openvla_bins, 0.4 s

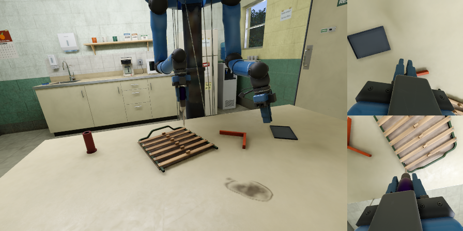R 50 -90 893, 10 98 18, -98 12 -13, 38. L 424 19 744, 26 96 14, -72 28 -63, 11. Base. Camera 412, -8 -94 -33

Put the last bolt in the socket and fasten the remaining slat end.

128 133 131 128 128 128 80 128 128 128 128 128 128 29 128 128 128
